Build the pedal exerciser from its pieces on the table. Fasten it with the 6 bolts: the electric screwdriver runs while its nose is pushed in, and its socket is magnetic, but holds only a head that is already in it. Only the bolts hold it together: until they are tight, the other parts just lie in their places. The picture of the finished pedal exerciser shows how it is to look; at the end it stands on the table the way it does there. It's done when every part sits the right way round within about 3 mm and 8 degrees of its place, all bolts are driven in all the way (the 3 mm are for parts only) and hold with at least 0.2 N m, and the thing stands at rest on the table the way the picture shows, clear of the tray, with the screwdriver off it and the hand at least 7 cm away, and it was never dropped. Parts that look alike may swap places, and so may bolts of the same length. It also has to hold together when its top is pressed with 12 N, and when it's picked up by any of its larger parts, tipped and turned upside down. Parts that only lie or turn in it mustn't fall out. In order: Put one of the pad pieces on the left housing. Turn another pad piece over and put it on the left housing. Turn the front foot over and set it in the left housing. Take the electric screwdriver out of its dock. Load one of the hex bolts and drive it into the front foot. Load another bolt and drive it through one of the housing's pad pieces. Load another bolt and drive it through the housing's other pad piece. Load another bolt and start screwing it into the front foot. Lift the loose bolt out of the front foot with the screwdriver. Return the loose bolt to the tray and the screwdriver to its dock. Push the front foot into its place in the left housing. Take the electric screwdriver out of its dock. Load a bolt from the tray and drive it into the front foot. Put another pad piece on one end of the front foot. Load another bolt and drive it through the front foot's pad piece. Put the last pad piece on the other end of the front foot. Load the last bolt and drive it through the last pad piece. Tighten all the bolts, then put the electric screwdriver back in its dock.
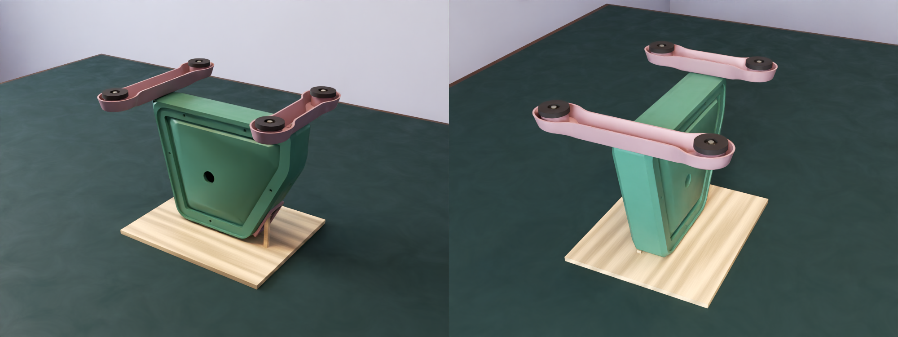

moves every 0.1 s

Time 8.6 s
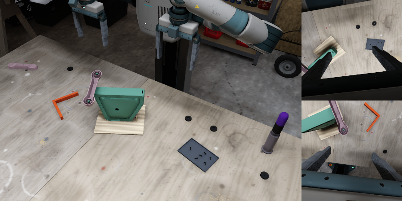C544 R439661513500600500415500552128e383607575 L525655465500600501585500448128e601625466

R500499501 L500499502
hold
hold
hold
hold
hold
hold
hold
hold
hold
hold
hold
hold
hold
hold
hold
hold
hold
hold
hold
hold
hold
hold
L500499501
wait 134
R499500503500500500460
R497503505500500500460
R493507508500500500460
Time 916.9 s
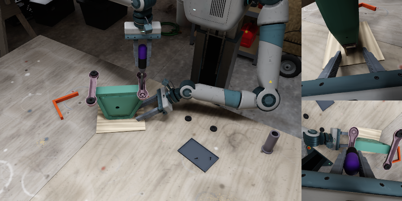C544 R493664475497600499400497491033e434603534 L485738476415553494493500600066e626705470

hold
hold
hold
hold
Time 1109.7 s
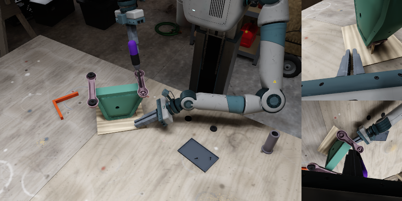C544 R487661488515595472565469431000e421593571 L485738459415552494493500600008e627698461

hold
hold
hold
hold
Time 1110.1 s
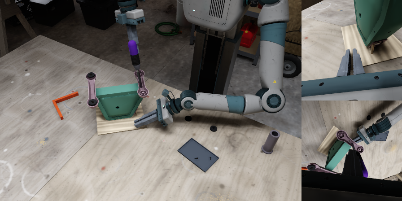C544 R487661488515595472565470431000e421593571 L485738459415553494493500600008e627698461

hold
hold
hold
hold
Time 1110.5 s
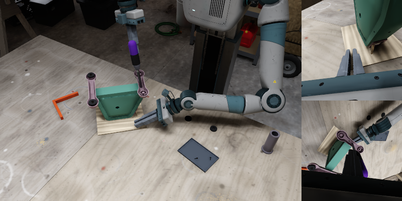C544 R487661488515595472565470431000e421593570 L485738459415553494493500600008e627698461

hold
hold
hold
hold
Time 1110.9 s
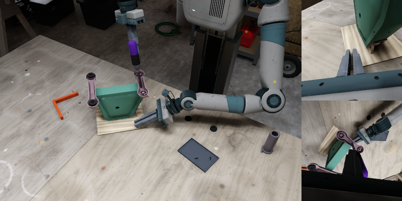C544 R487661488515595472565470431000e421593570 L485738459415553494493500600008e627698461

L501502500
L501504500
L502507501
L502510501
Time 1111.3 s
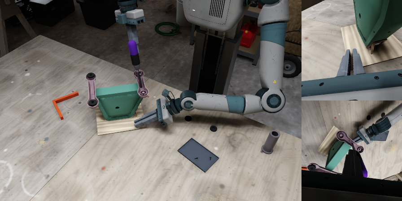C544 R487661488515595472565469431000e421593571 L485738459415552494493500600008e627698461

L503512501
L503515501
L503518500
hold
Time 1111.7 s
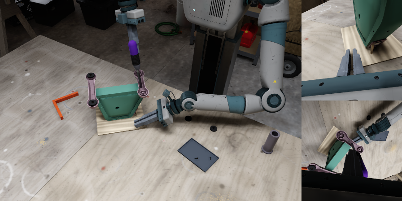C544 R487661488515595472565469431000e421593570 L485738459414550494493501600008e627699462

hold
hold
hold
hold
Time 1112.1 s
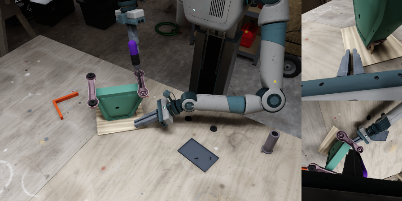C544 R487661488515595472565469431000e421593570 L484738459413549494493501600008e628699462

hold
hold
hold
hold
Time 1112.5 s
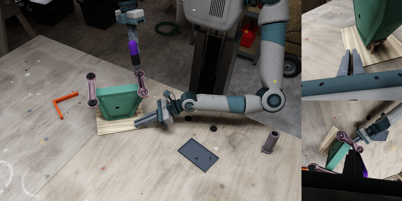C544 R487661488515595472565469431000e421593570 L484738459413549494493501600008e628699462

hold
hold
L504519501
L504520501
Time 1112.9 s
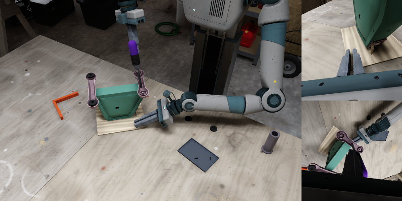C544 R487661488515595472565469431000e421593570 L484738459413549494493501600008e628699462

L504523501
L505525500
L505527500
L505529500e496505506
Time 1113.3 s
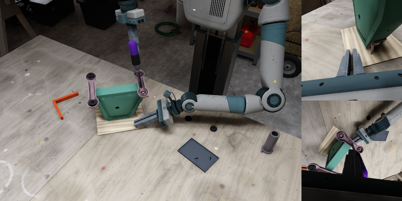C544 R487661489514595472565469431000e421593570 L484738459412548494494501600008e628700463

L505530500
L505531500e496507509
hold
hold
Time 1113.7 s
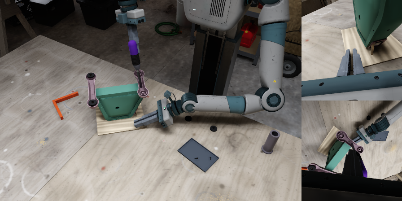C544 R487661489514595472565469431000e421593570 L484738459412546494494501600008e628701465

hold
hold
hold
hold
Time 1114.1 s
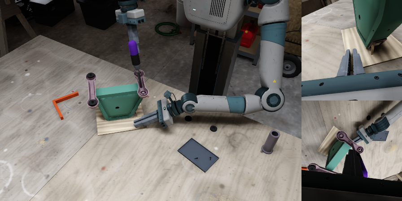C544 R487661489514595472565469431000e421593570 L484738459411546494494501600008e628701465

hold
hold
hold
hold
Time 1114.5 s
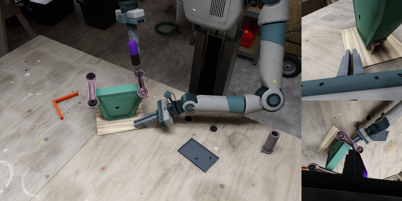C544 R487661489514595472565469431000e421593570 L484738459411546494494501600008e628701465

hold
L506531501
L506532501
hold
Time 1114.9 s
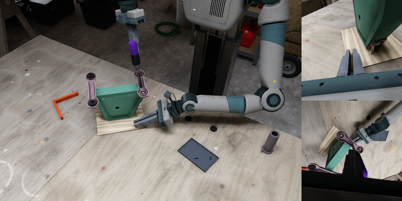C544 R487661489514595472565469431000e421593570 L484738459411546494494501600008e628701465

hold
L506533501
hold
hold
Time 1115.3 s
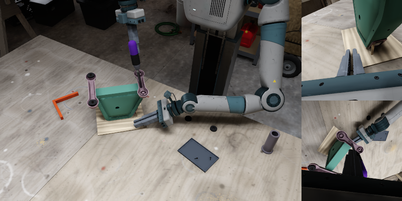C544 R487661489514595472565469431000e421593570 L484738459411546494493501600008e628701465

hold
hold
hold
hold
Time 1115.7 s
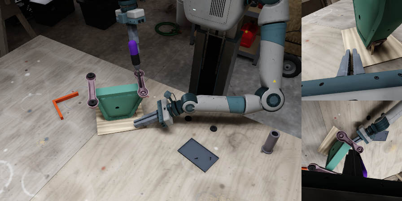C544 R487661489514595472565469431000e421593570 L484738459411546494493501600008e628702465

hold
hold
hold
hold
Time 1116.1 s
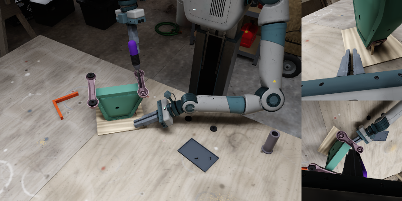C544 R487661489514595472565469431000e421593570 L484738459411546494493501600008e628702465

hold
hold
hold
hold
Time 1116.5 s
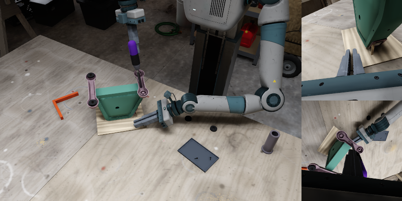C544 R487661489514595472565469431000e421593570 L484738459411546494493501600008e628702465

R499498499
R498494500
R497486503
R496478507
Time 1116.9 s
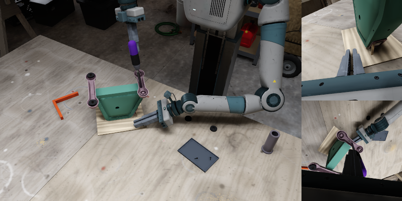C544 R487659489514595472565469431000e421592571 L484738459411546494493501600008e628702465

R495469509
R494462511
R493459510500499500500
R491459508500497501540e503481516
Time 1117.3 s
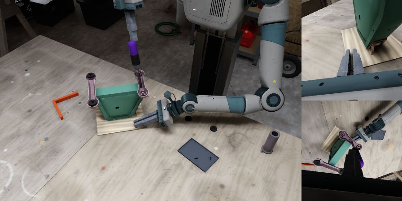C544 R485647493514595471566469431000e421588576 L484738459411546494493501600008e628702465

R491464505499491503540
R492470501498484505540
R494479495496475508540
R494488490494466510540
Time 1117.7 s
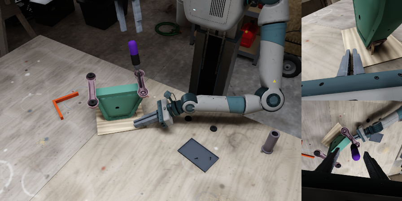C544 R483638494514595471576471441075e422584579 L484738459411546494493501600008e628702465

R495494486493459512534
R495497484492454514500
R495497483492453515500e500505489
R496497483492452515500
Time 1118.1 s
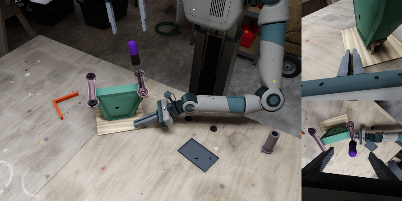C544 R482636489514594470598482491110e421586576 L484738459411546494493501600008e628702465

R496498483492452513500
R497499483493452511500
R497502484495452506500e499513487
R498503486497451502500
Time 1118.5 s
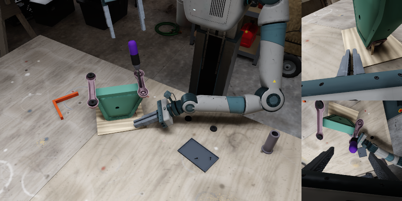C544 R481636484519594472591494542110e421589572 L484738459411546494493501600008e628702465

R499505487498451496500
R500505488499451491500
R500505489498451487500
R501505489496452484500
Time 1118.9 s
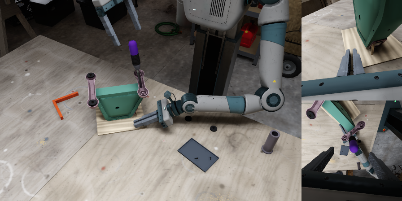C544 R481637481539591487556488582110e421596565 L484738459411546494493501600008e628702465

R501504489493453482500
R501502489491454480500e506531469
R501501489489458479500
R501501490488463479500
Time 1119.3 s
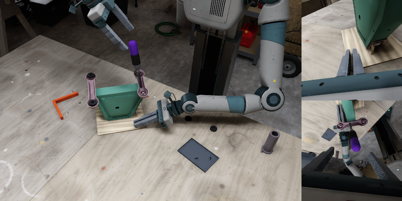C544 R481638478560580503508490599109e423606556 L484738459411546494494501600008e628701465

R500503491489471483500
R500502494492479487500
R500501496495487492500
hold
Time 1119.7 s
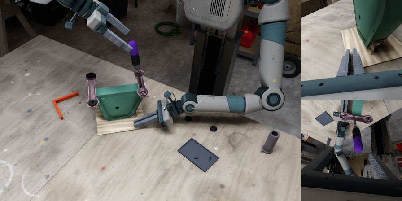C544 R482638476569571512484499599109e425613549 L484738459411546494494501600008e628701466

hold
hold
hold
hold
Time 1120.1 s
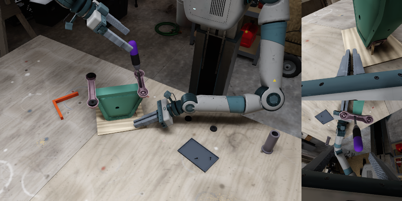C544 R482638476569571512483500599109e426613548 L484738459411546494493501600008e628701466

hold
hold
hold
hold
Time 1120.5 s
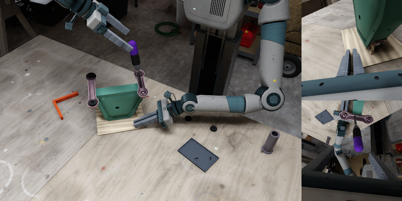C544 R482638476569571512483500599109e426613548 L484738459411546494493501600008e628701466

hold
hold
hold
hold
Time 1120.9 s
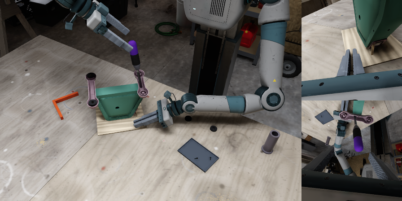C544 R482638476569571512483500599109e426613548 L484738459411546494493501600008e628701466

hold
hold
hold
hold
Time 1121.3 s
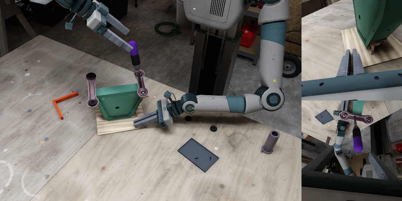C544 R482638476569571512483500599109e426613548 L484738459411546494493501600008e628701466

hold
hold
hold
hold
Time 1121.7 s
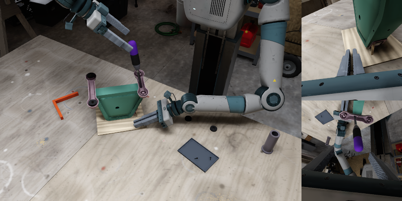C544 R482638476569571512483500599109e426613548 L484738459411546494493501600008e628701466

hold
hold
hold
hold
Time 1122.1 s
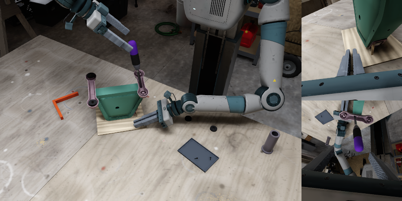C544 R482638476569571512483500599109e426613548 L484738459411546494493501600008e628701466

hold
hold
hold
hold
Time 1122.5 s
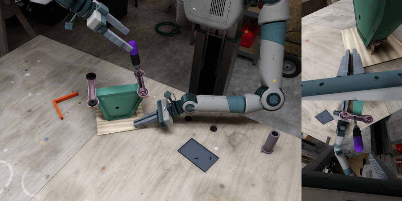C544 R482638476569571512483500599109e426613548 L484738459411546494493501600008e628701466

hold
hold
hold
hold
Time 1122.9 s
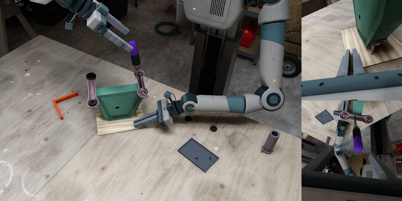C544 R482638476569571512483500599109e426613548 L484738459411546494493501600008e628701466

hold
hold
hold
hold
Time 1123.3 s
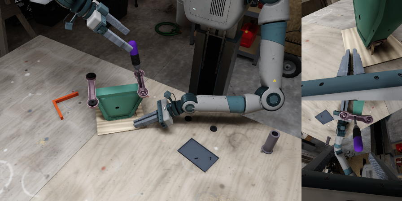C544 R482638476569571512483500599109e426613548 L484738459411546494493501600008e628701466

hold
hold
hold
hold
